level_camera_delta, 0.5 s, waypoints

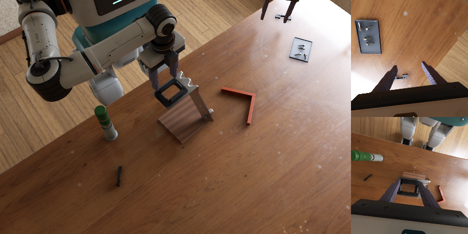R -37 846 570, 0 100 0, 74 0 67, 64. L 421 1024 1009, 0 100 0, -98 0 19, 86. Base. Camera 1828, 0 89 46, 100 0 0

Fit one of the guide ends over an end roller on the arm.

R468480452500519500461 L500500500 B500500500
